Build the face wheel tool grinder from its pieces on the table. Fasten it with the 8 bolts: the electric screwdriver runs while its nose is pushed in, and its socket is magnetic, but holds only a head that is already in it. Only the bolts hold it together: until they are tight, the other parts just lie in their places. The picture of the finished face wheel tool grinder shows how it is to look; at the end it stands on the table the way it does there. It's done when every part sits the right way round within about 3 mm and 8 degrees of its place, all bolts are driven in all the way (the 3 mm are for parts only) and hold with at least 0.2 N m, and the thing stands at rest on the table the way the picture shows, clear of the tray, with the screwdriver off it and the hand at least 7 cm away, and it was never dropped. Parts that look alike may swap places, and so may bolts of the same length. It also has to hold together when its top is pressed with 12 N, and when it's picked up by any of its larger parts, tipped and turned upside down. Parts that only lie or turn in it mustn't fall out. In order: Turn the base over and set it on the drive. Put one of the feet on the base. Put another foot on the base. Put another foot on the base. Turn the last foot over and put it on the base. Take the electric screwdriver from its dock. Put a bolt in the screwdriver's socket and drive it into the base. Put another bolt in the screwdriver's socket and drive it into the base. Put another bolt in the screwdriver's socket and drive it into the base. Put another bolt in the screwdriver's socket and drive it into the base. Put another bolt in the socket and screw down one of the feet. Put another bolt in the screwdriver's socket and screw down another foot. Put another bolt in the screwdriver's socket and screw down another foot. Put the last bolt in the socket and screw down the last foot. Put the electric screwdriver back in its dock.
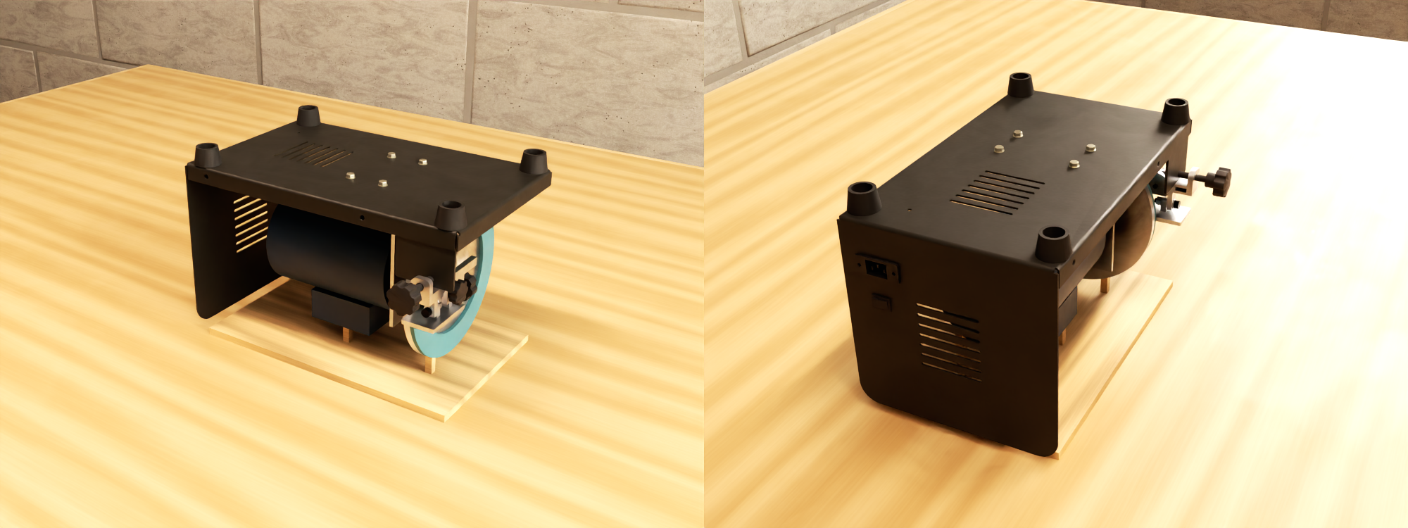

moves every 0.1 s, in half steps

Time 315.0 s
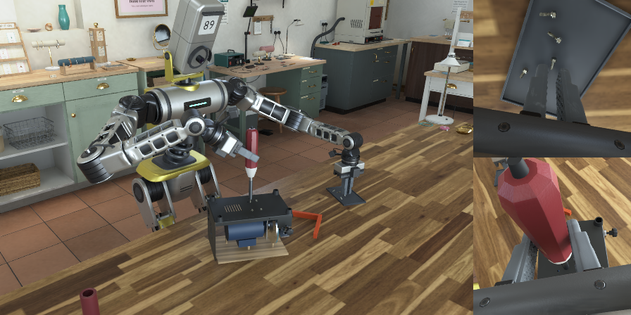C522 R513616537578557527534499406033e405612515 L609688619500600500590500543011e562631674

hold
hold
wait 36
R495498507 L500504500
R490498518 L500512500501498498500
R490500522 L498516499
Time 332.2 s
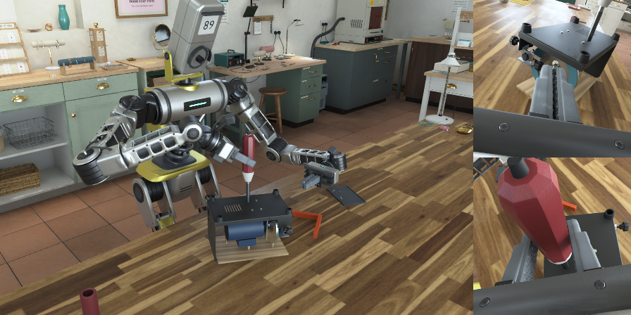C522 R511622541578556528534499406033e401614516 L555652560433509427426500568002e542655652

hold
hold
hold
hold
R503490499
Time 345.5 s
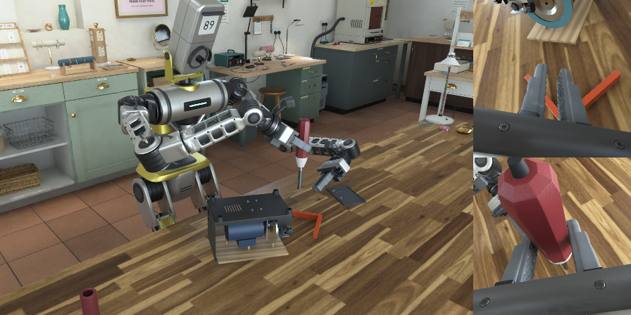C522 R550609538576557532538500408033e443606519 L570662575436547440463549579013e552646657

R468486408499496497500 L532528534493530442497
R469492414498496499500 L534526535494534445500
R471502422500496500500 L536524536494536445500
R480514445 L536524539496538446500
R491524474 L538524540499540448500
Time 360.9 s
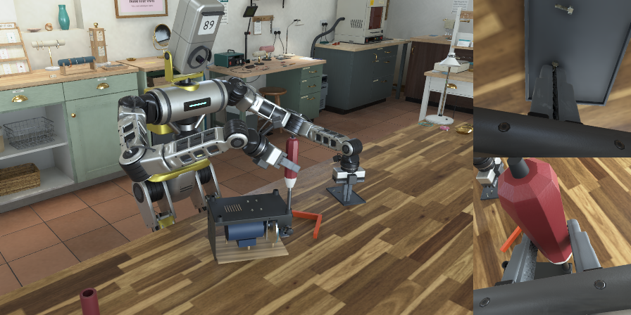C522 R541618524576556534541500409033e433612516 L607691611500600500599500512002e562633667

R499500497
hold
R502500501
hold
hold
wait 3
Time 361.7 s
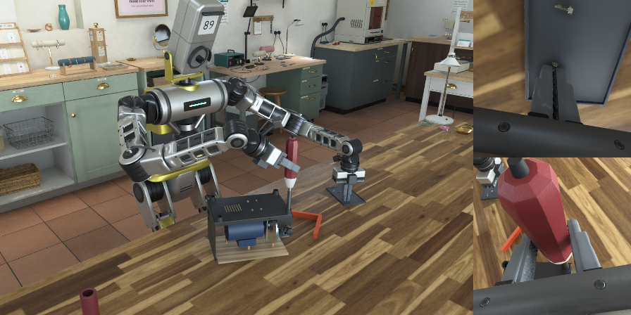C522 R541618524576556534541500409033e433612516 L607691611500600500599500512002e562633667

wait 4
R502498501
hold
hold
R501498498
hold
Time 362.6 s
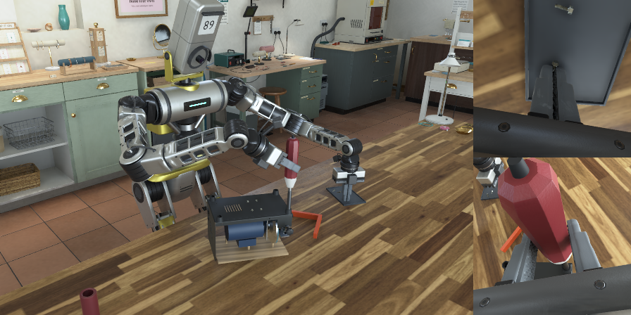C522 R541618524575556534541500409033e433612516 L607691611500600500599500512002e562633667

R502498501
hold
R499498502
R498498499
R501498496
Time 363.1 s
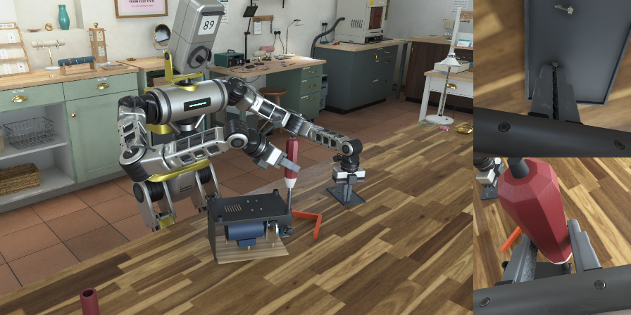C522 R541618524576556534541500409033e433612516 L607691611500600500599500512002e562633667

R501498498
R501498503
hold
R497498501
R498498499
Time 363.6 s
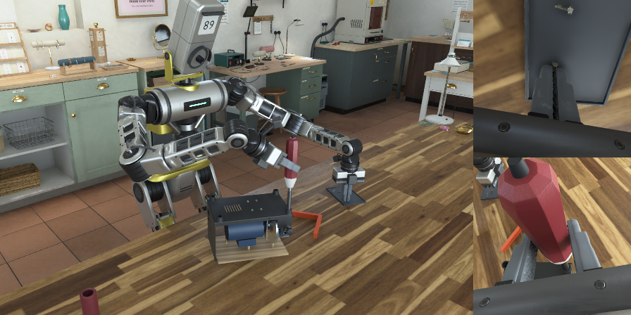C522 R541618524576556534541500409033e433612516 L607691611500600500599500512002e562633667

R502500497
R503500499
R502498504
R501498503
R500498500
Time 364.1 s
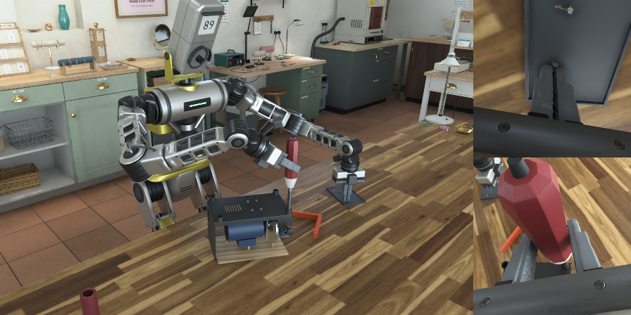C522 R541618524575556533541500409033e433612516 L607691611500600500599500512002e562633667

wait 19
R500500500
R500502500
R500506500
R500510500
R500514500
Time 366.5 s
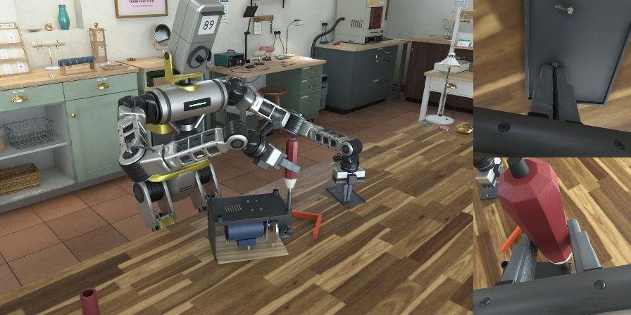C522 R541619524576556534541500409033e433612516 L607691611500600500599500512002e562633667

hold
R503512499
hold
hold
R502510501
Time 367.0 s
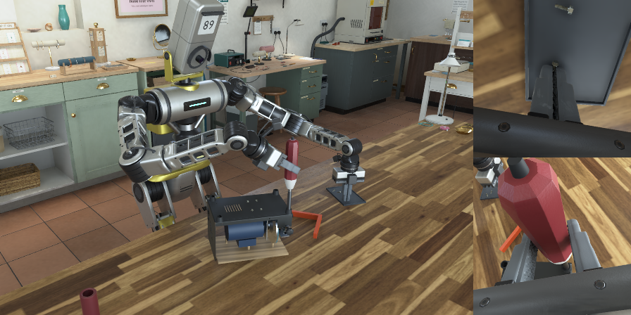C522 R541619524576556534541500409033e432613516 L607691611500600500599500512002e562633667

R502512501
hold
hold
hold
hold
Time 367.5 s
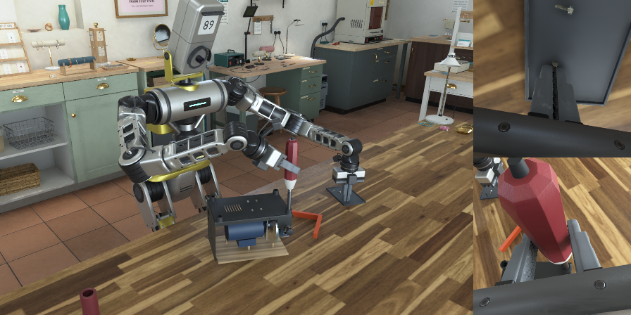C522 R541619524576556534541500409033e432613516 L607691611500600500599500512002e562633667

hold
hold
hold
hold
hold
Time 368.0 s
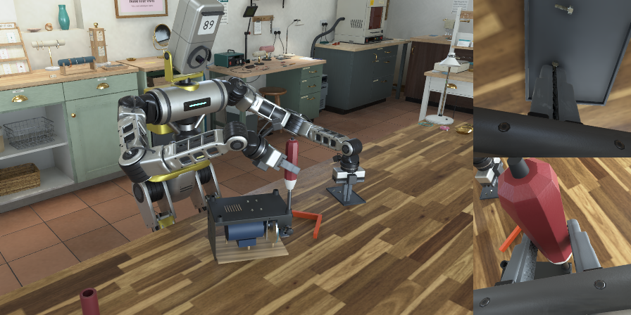C522 R541620524576556534541500409033e432613516 L607691611500600500599500512002e562633667

hold
hold
hold
L500502500
R502512501 L498480499501498503500
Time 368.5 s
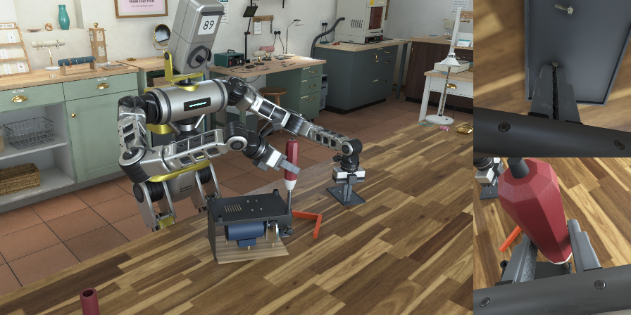C522 R541620524576556534541500409033e432613516 L607691611500600500599500512002e562633667

L493452495498492506500
R500512500 L480442484493476514500
L463454472486460527500
R503512499 L454466461484450535500
L453474458485446536500e497506493
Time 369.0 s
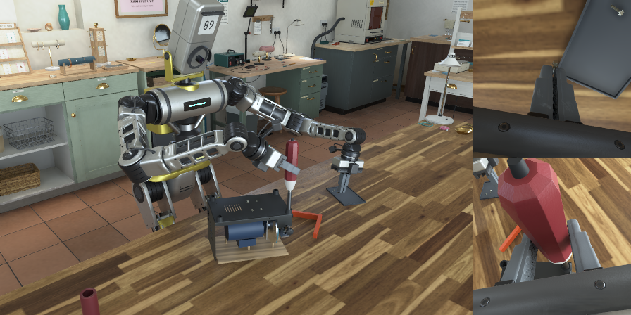C522 R541620524576556534541500409033e432613516 L599679604482597487588522541002e562632666

R502512501 L453478458487446537500
R502512501 L455476460488448538500
L457476461489450541500
L458476459492450543500
R502512501 L458478459496452545500
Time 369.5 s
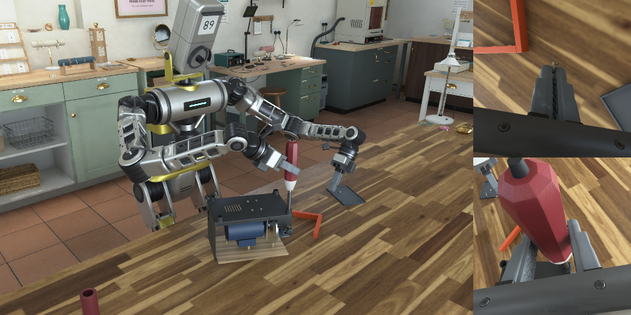C522 R541620524576556534541500409033e432613516 L587672594459584465546552571002e560636665

L459476460497454547500
L459476460501456549500
R502512501 L459476460502458550500
L461476458504462554500
L462474460506464555500
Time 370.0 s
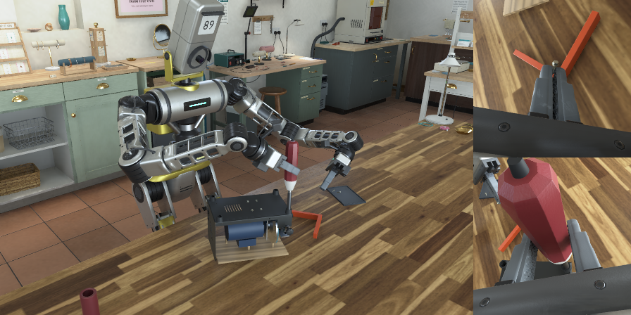C522 R541620524576556533541500409033e432613516 L576665583441561447489559580002e556642662

L464476461508466556500
L464478461508468559500
L465476459510472560500
L467476460510476560500
L468476461510478560500
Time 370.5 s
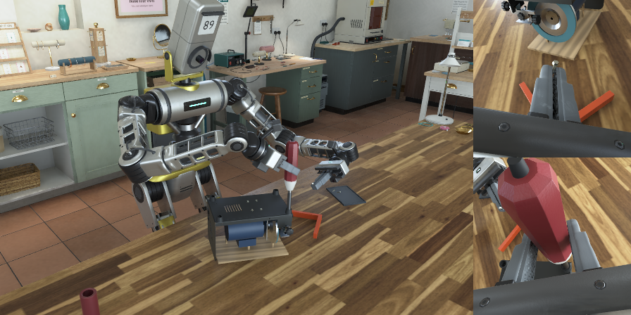C522 R541620524576556534541499409033e432613516 L566659573431532434443532575002e551648657

L470474462510478560500
L465474459510480556500
L460474453509484547500
L464480456506490531500
L472486466
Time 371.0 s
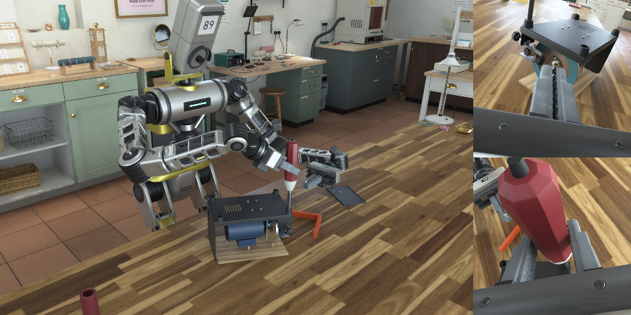C522 R541620524576556534541500409033e432613516 L557652562433509426426500567002e543654653

L484494481501498503500
hold
L501500498
hold
hold
L500502500
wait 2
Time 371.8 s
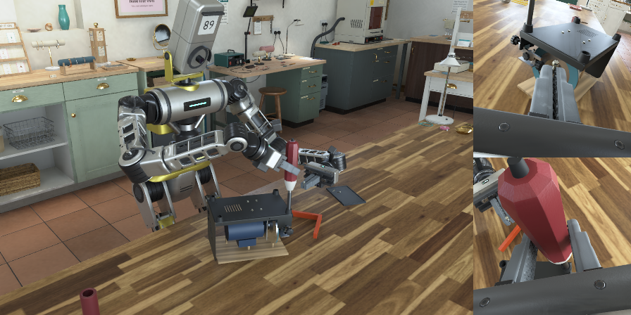C522 R541620524576556533541500409033e432613516 L555652560433509426426499567002e542655652

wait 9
R502506501
R502484501
R505460506500498500500
R521448529500488500500
R539448560500476500500
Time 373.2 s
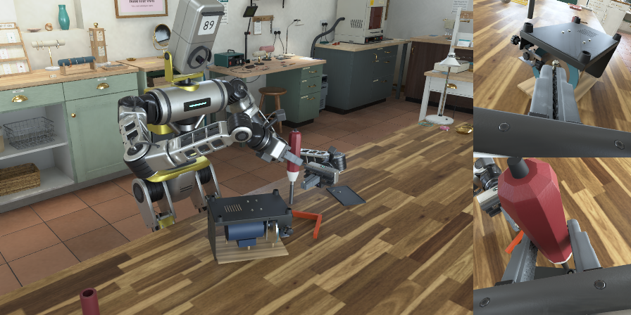C522 R544613528573557538546500411033e436610517 L555652560433509426426499567002e542655652

R550468580500474500500
R552480587498478499500
R551484588498486499500
R549486587
R540486580501504498500
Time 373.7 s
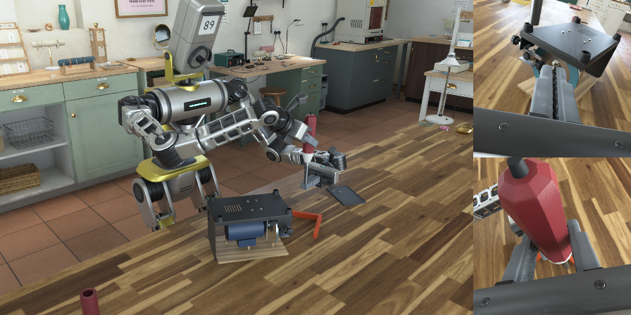C522 R558608551567557547558500418033e453605524 L555652560433509426426499567002e542655652

R526490571502510497500
R512502547502510497500
R500514524
R495514507500502500500
hold
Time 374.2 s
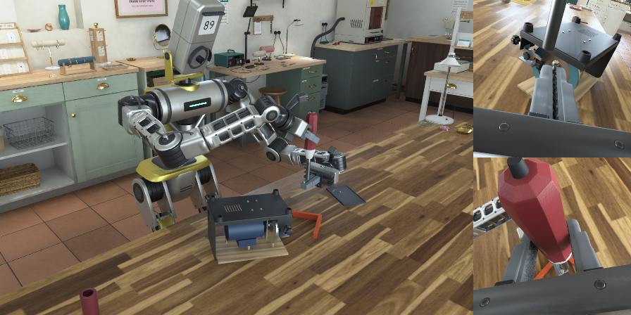C522 R560610560570556544553500415033e455605525 L555652560433509426426499567002e542655652

hold
hold
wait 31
R495504504
R490508508
R489508509
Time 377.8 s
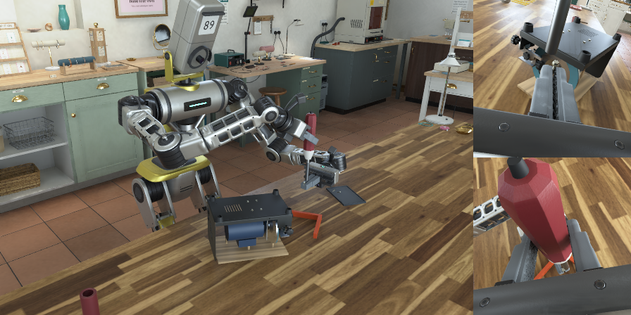C522 R559611561570556544553499415033e454606525 L555652560433509426426499567002e542655652

R491506506
R495506504 L500498500
hold
R500500500
R500500500
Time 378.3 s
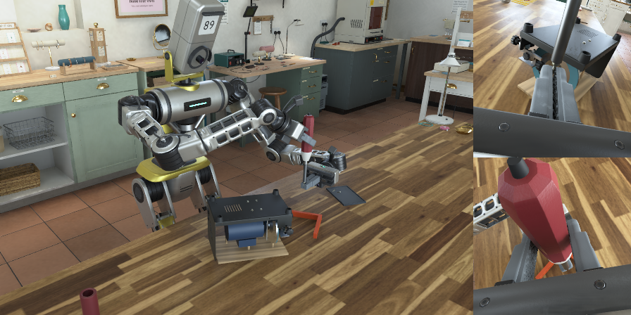C522 R558613562570556544553499415033e453607524 L555652560433509426426499567002e542655652

R499502502
hold
hold
R498500499
R498502499
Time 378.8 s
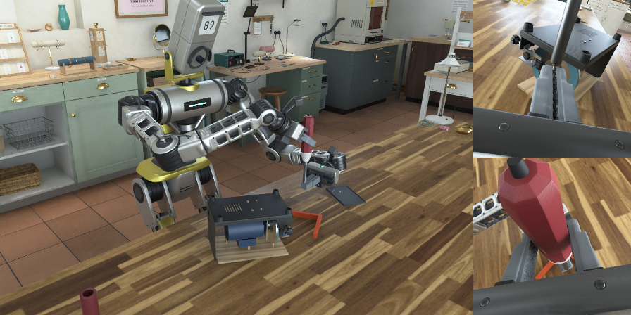C522 R558613562570556544553499415033e453608524 L555652560433509426426499567002e542655652

hold
R500504500
R500506500
R500510500
R500510500
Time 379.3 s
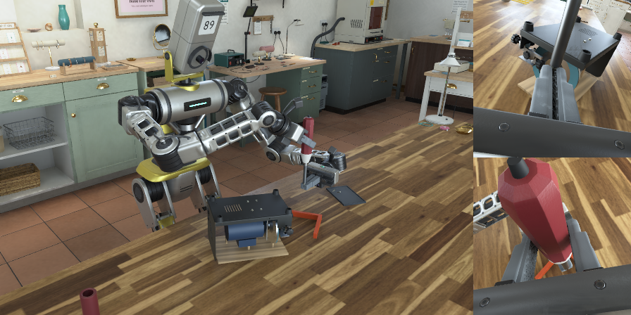C522 R558615562570556544553500415033e453608524 L555652560433510426426499567002e542655652

R499508502
hold
R501506503
R502506501
hold
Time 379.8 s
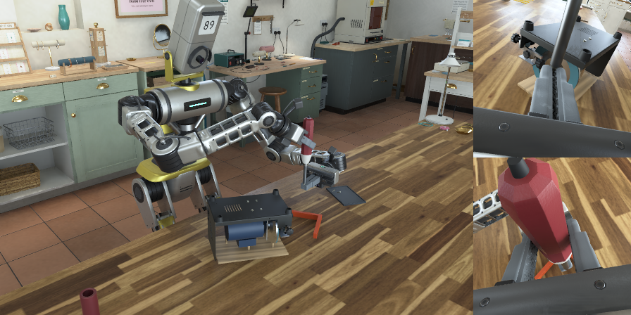C522 R558615562570556544553499415033e453609524 L556652560433510426426499567003e542655652

R502506501
hold
R501506503
hold
hold
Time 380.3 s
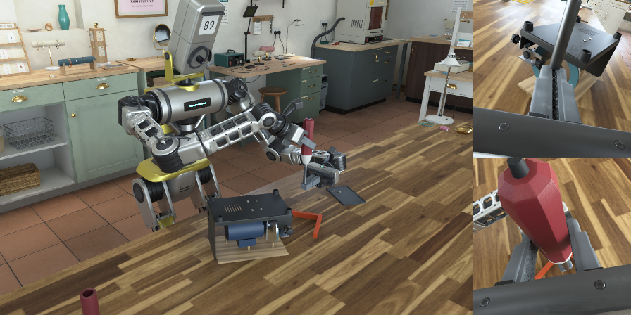C522 R558615562570556544553499415033e453609524 L555652560433510426426499567003e542655652

R500498500
R500492500
hold
hold
hold
L499500502499500502500
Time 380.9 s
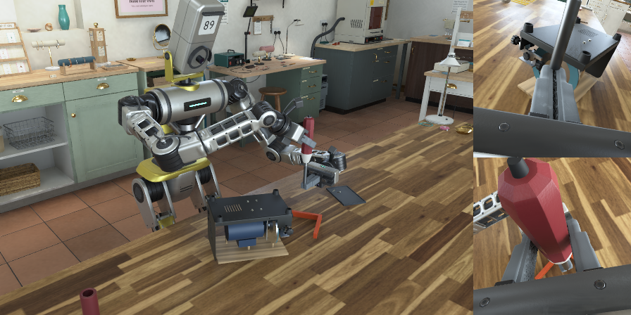C522 R558615562570556544553500415033e453608524 L555652560433509426426500567002e542655652

hold
hold
hold
hold
hold
hold
L500498500
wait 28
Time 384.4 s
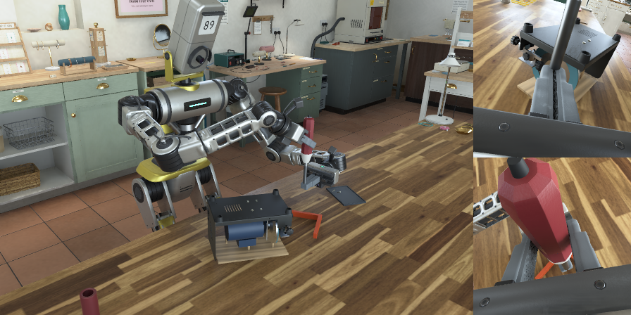C522 R558615562570556544553500415033e453608524 L555652560433509426426499567002e542655652

L500500500500500500515
hold
hold
hold
L504502508499500497500
L521508526499502494500
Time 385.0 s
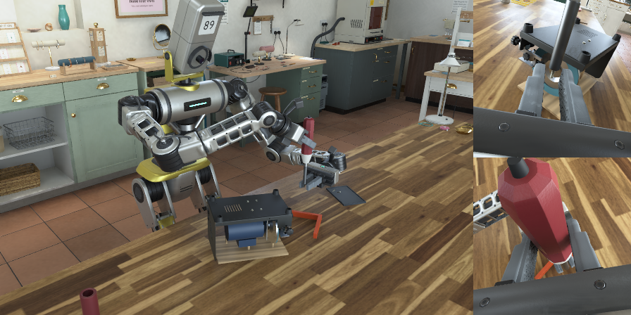C522 R558615562570556544553500415033e453608524 L556652560433509426426500567017e542655653

R494492498 L535514541496508485500
R480480491 L530524538488516465500
R461470478 L518530527482522449500
R437470464500498500500 L511534522479526442500
R422478459 L513534523479526442500
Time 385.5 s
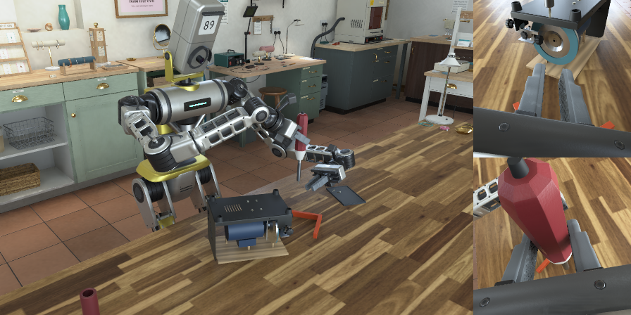C522 R550610558570556544553499416033e447607521 L562658569428524434442532575017e548650653

R423488460 L514532526479528442500
R438502467502498501500 L517530531479528442497
R463516480 L520530538480530445507
R486524493 L521530544480532445500
R498514499 L524526550480534445500
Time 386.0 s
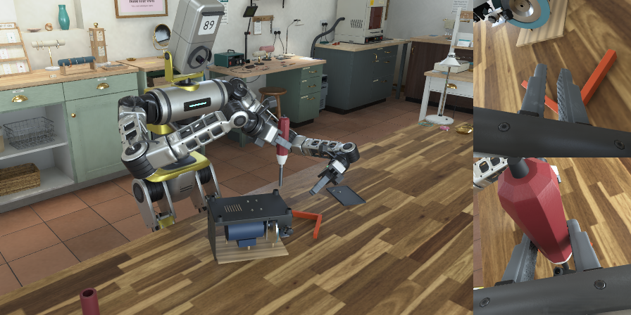C522 R537612551569556545554500416033e434610516 L567667578432549446489566574014e552646657

L528524558480538448497
L530522562482540449500
L530522562482540452500
L529522561484544453500
L530522559486548454500
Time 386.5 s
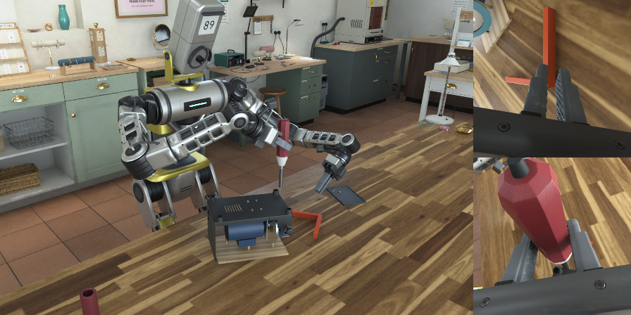C522 R537612551569557545554500416033e434610516 L575673594443571459546569555011e555643667

L528520555486550457500
L527520552487550459500
L527518550488552460503
L526518547493554461500
L527516545494556462497
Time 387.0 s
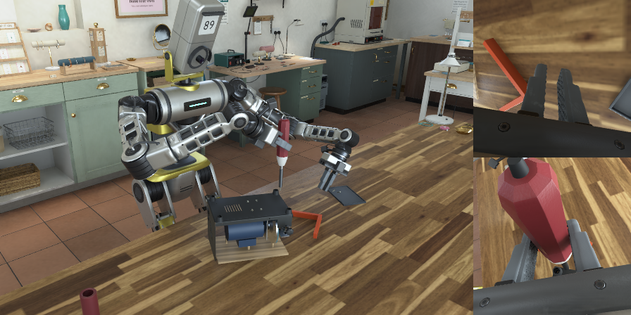C522 R537612551569557545554500416033e434610516 L582678607457586474586548516014e557638675

L527512545496558463500
L527506542497558466497
R497498501 L528504541500558468500
L529500539501560470500
L529498539501560470500
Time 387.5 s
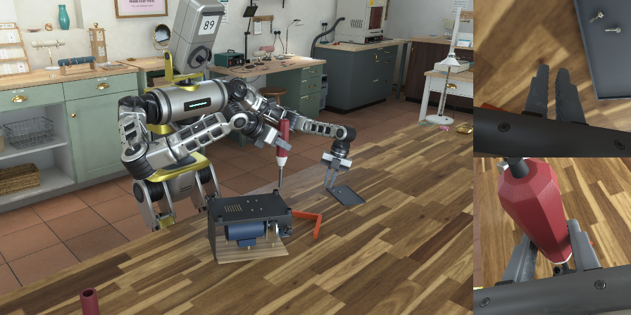C522 R537612551569557545554500416033e434610516 L590680619476597491592519465009e559633681

R500498500 L529496539503560471500
L530500538503558471500
L526518532504552473500
L519534525504540481500
L510540514502522489500
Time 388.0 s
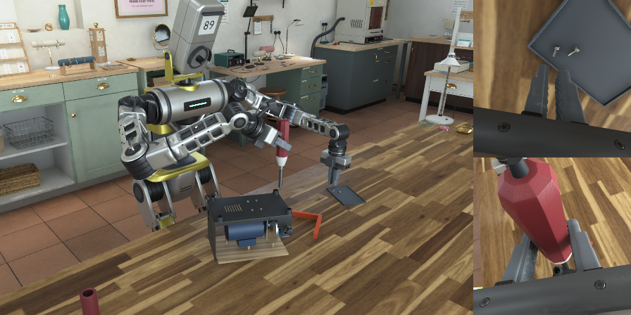C522 R537612551569557545554500416033e434610516 L597683628498600500567501426009e558628688

L504534505
L500520500
L500506500
hold
hold
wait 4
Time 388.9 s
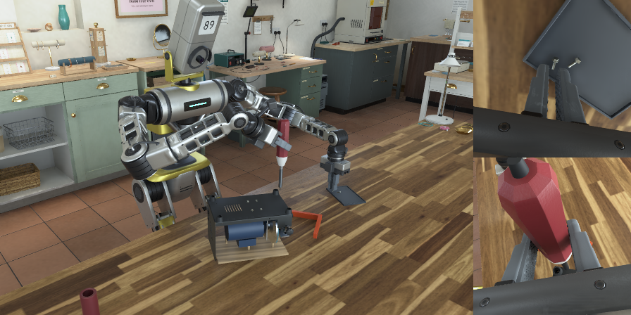C522 R537612551569557545554500416033e434610516 L597688628500600500565500424009e558629689

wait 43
L500500500500502500497
R494498508 L503500502
R488500518 L508500506498500499497
R487504523 L510498507
R488506521 L509498508
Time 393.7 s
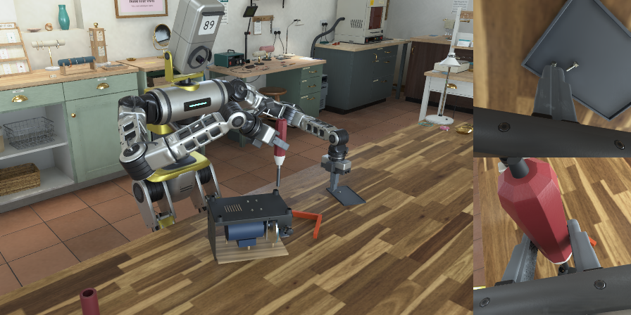C522 R535613554569557545554500416033e433611516 L599688629500600499564499423000e558629689

R491510513 L509500508
R497514505 L507500507501500498507
R499512502 L505502503
R500506500 L502502501500500500500
R498502499 L500504500
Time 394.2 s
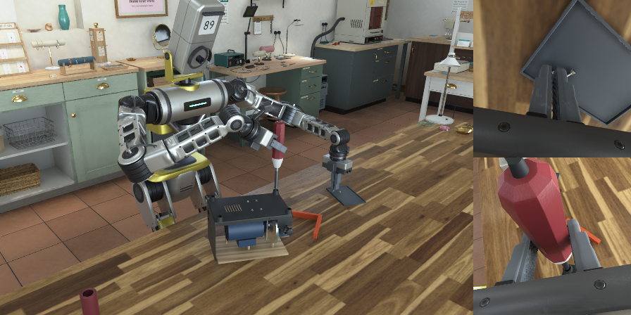C522 R534616556569557545554500416033e432613516 L600688630501600499564499423004e558629689

L500504500
R500500500 L500506500
L499508502
L497508501
R498498499
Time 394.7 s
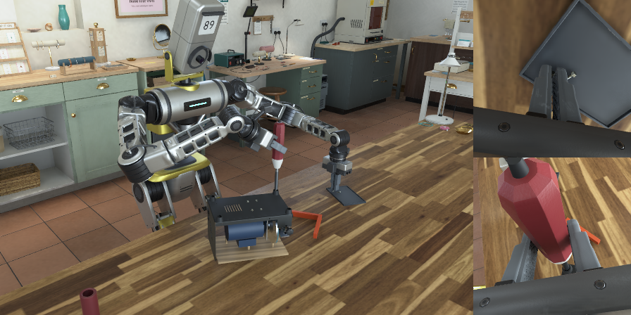C522 R534617555569557545554500416033e431613516 L600690630501600499564499423004e558629689

L500504500
R499498497
R500498500 L504504505
R501498503 L510504510
L514504515
